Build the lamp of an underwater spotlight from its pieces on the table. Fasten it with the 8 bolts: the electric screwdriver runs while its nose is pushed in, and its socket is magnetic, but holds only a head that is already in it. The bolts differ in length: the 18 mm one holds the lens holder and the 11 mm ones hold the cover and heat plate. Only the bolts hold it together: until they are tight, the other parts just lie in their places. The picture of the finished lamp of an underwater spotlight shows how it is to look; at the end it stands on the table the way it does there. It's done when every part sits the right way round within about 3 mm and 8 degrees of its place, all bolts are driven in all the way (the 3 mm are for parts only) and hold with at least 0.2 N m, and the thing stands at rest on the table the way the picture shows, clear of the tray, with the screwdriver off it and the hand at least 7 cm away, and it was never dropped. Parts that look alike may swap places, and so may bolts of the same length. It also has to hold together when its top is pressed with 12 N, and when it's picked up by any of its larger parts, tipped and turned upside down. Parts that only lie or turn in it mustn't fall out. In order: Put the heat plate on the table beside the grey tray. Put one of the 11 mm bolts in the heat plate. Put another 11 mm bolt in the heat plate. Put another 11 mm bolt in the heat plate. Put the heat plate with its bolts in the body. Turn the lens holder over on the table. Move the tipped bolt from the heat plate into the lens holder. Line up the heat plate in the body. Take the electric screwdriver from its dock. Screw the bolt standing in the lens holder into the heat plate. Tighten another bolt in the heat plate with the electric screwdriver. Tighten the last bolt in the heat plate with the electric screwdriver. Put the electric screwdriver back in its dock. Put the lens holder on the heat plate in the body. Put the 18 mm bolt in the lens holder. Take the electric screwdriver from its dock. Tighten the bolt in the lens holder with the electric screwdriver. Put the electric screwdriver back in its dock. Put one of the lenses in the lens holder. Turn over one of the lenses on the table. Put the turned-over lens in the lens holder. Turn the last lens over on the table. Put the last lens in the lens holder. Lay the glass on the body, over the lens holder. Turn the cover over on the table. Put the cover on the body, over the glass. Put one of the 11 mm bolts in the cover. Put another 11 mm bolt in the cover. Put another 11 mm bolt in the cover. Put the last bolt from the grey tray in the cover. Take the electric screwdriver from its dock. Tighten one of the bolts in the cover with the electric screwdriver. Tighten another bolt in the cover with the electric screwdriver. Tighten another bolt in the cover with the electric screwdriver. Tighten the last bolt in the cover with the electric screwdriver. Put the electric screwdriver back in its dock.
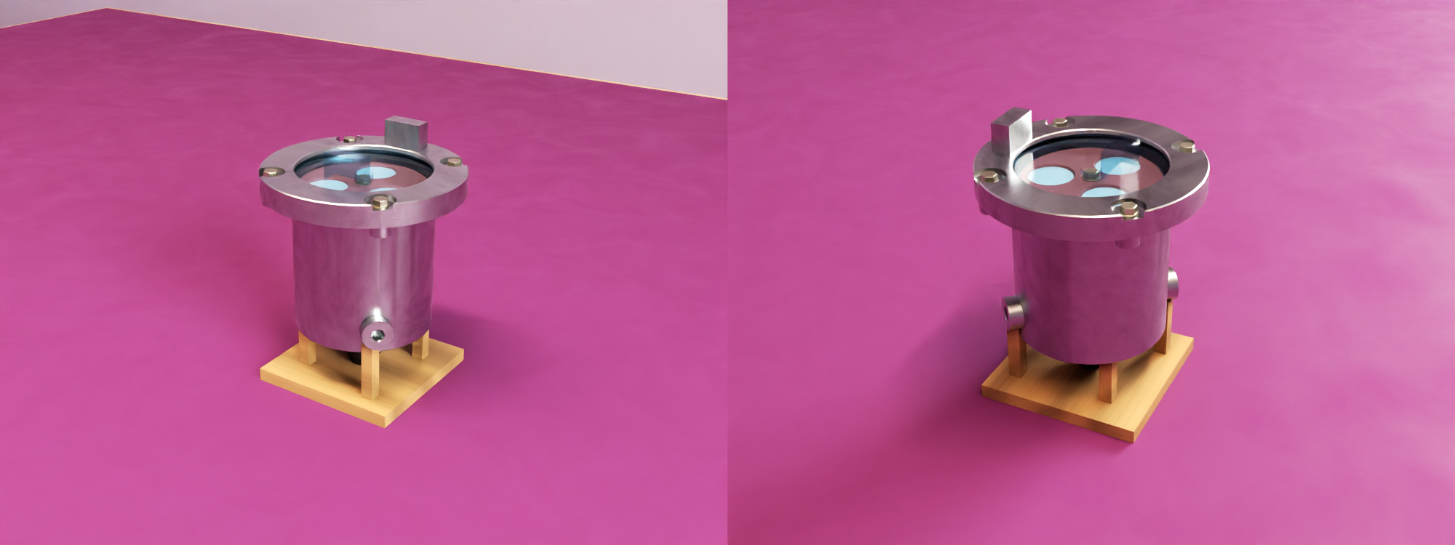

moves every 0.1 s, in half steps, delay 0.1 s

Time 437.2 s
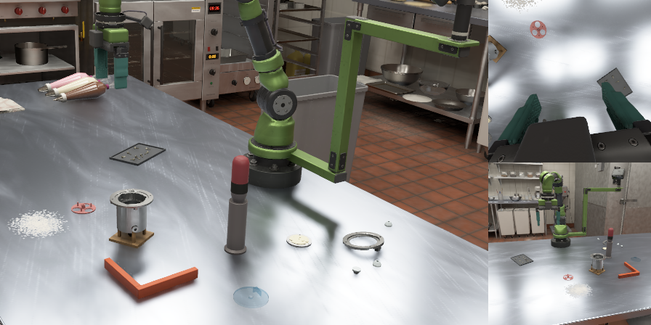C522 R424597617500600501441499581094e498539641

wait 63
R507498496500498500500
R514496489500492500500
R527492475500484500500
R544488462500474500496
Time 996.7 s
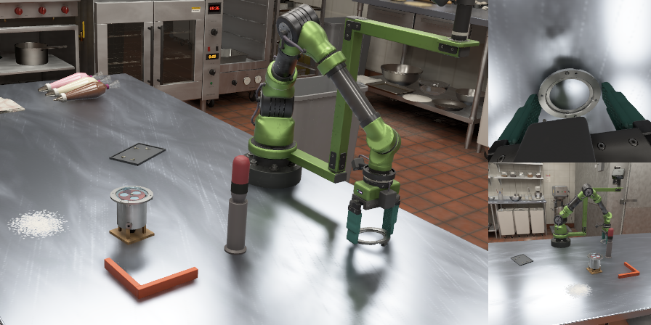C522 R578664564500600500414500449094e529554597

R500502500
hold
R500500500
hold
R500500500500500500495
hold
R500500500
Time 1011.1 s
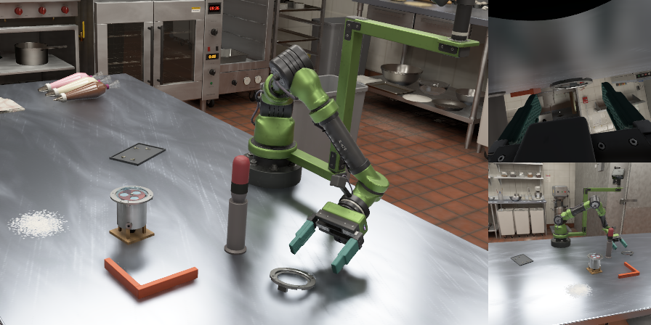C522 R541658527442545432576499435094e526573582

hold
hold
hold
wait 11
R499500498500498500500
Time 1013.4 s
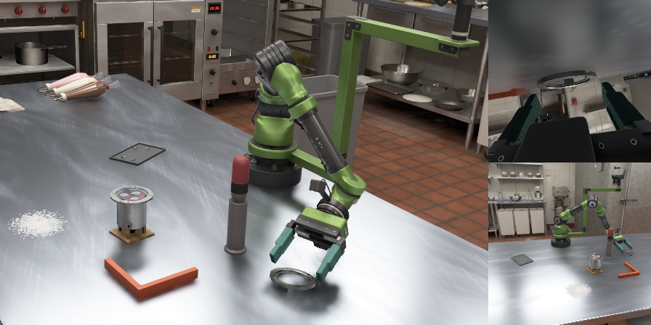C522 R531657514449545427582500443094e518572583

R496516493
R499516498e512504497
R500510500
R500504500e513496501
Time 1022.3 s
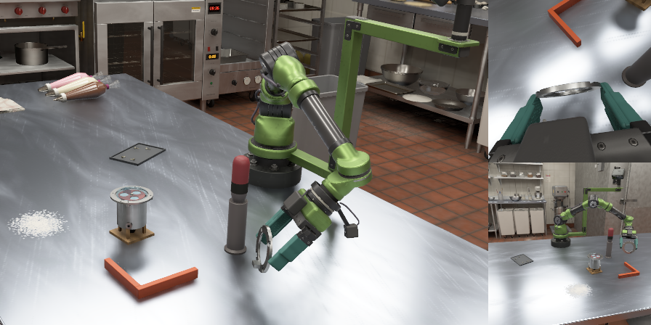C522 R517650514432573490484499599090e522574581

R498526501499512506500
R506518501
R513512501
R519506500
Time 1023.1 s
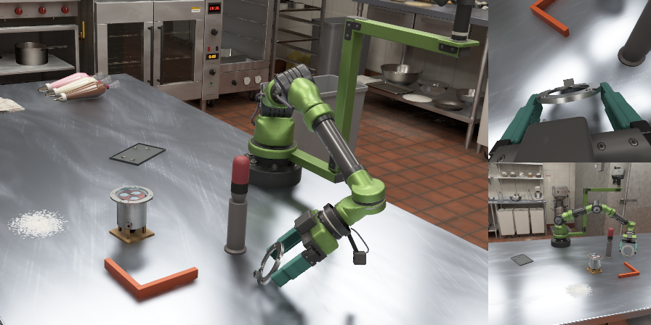C522 R522658514428569497496500600090e530583577

R525508503501500483500
R524510501500500471500e461494502
R526510500502500458500
R523510499502500451500
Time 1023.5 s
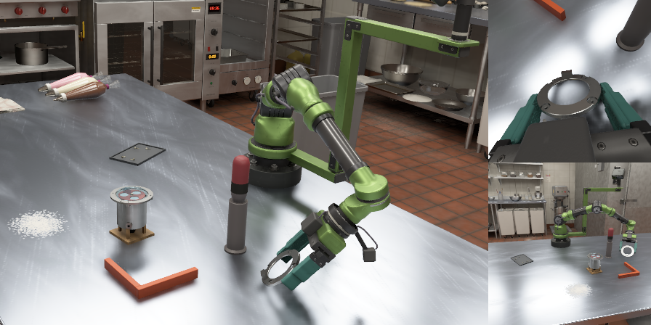C522 R527660515437578498496500600090e527583577

R521512499501500450500
R516516499501500450500
R513516501503500448500
R510514501503500448500
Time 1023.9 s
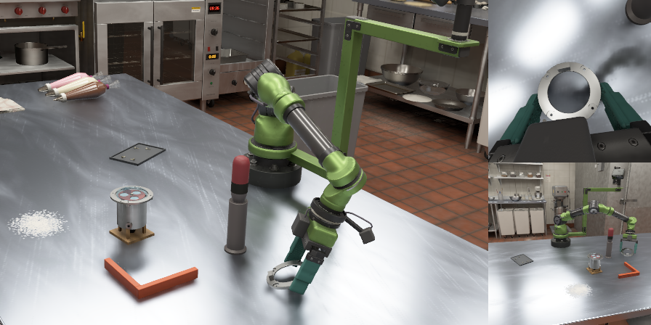C522 R531663515471596499496500600090e511582579

R507510500501500457500
R504506500501500468500
R502502499501500480500
hold
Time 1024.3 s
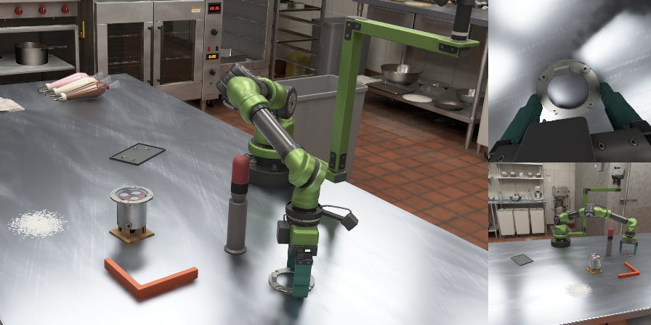C522 R533665515503600500496500600090e498585582

R500500500499500498500
hold
hold
hold
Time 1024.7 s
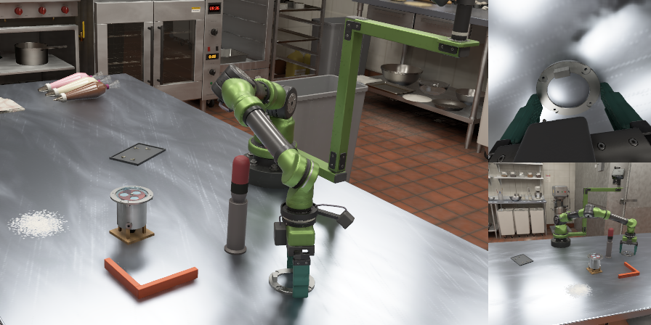C522 R533665514507600500496500600090e496586582

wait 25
R500502500500500500514
hold
hold
hold
R498500501
R498496501
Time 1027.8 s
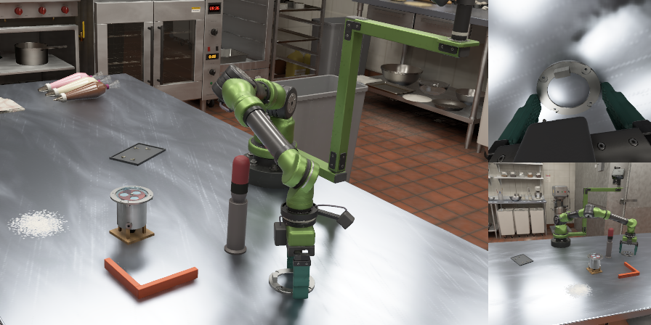C522 R533665514507600501496500600094e496586582

R500488500
R499474498500504500500
R494458499501510502500e498482508
R487444501500520504500
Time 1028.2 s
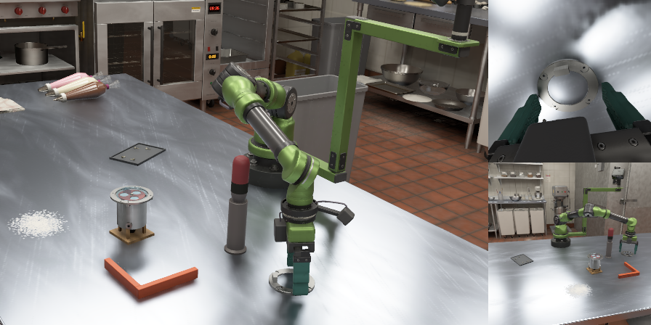C522 R533661515506600501498500600094e496583583

R483438504499530506500
R482446505502536506500
R479460504502536506500
R485476503502528506500
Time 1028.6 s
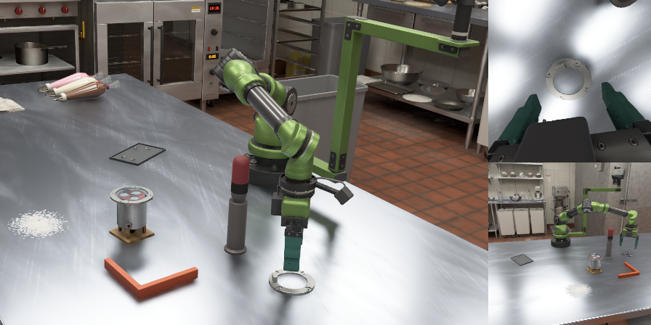C522 R529650515503600500518500598094e497577586

R489490502500518504500
R496498500501508502500
R498500501500502500500
R500500500
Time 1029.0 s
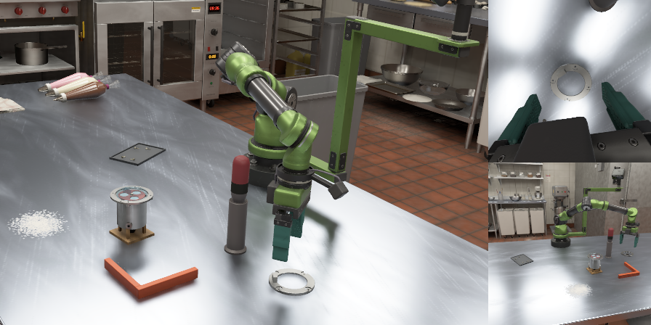C522 R527646515500600500533500594094e498575587

hold
hold
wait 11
R500502500
R504510500
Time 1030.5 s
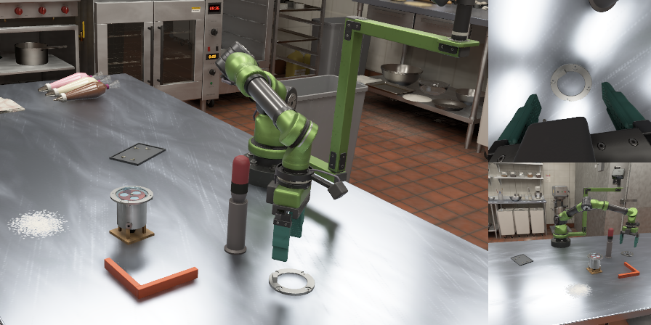C522 R527646515500600500533500594094e498575587

R509522499500498500500
R512538497500496500500e499526487
R513552494500494500500
R513554494500494500500
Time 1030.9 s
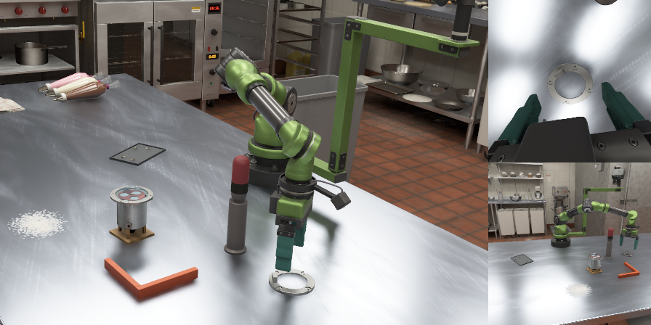C522 R529653515500600500531500595094e498578585

R509548496
R506538498500498500500
R500528500
R498518501
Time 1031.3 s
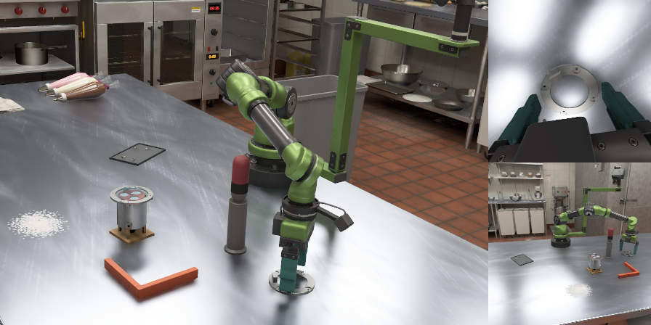C522 R531663514500600500528500596094e498584582

R500508500
hold
R500500500
R500500500500500500460
R500500500500500500460
R500500500500500500460
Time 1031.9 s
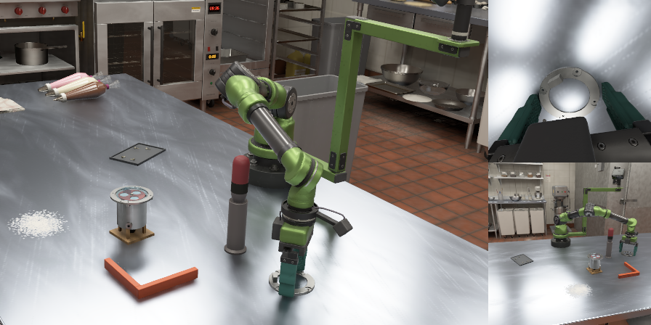C522 R531664514500600500528500596094e498584582

hold
R500500500500500500460
R500500500500500500490
R500500500500500500490
R500500500500500500490
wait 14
R500496500
R500490500
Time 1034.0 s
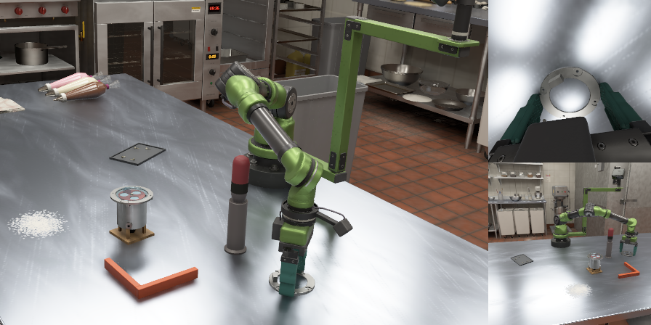C522 R531664514500600500528500596089e498584582

R497476499500498500500
R494458502500494500500
R489436505500484500500e492470517
R485416510500474500500
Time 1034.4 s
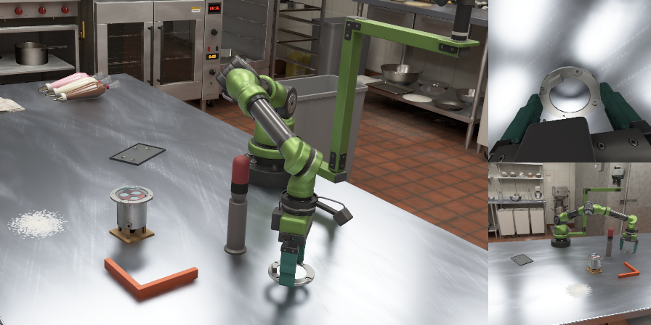C522 R529655515500600500522500597089e498580584

R479406516500466500500
R473406517500460500500
R471406518502456499500
R469406518503456501500e493462530
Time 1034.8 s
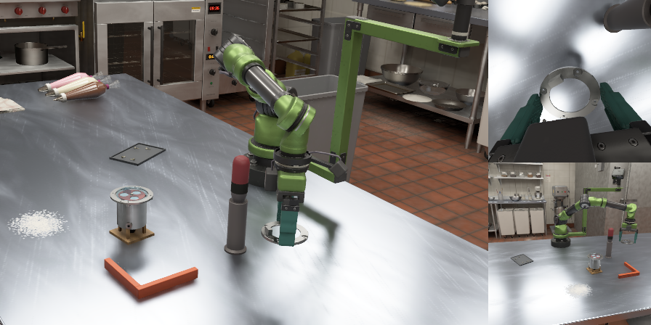C522 R524634519500600500493500600089e496569591

R467406519501454502500
R467404519500452500500
R465404520500450500500
R466406522500448500500
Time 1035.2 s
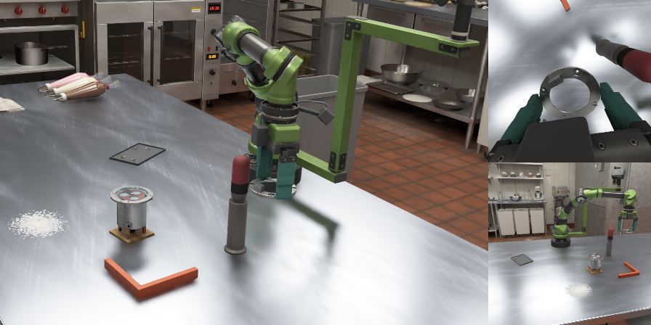C522 R516613523500600500458500591089e496560598

R466412522501446502500
R465420523501444502500e505480518
R463432524500440500500
R459448524500438500500
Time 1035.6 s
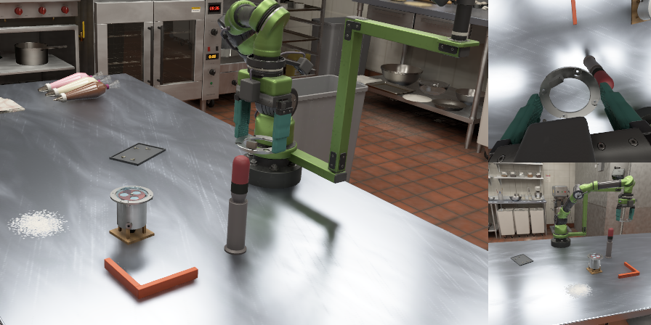C522 R509597527499600500428500569089e497556602

R456462524501438502500
R454472525501436502500
R455476526500434500500
R455478526500434500500
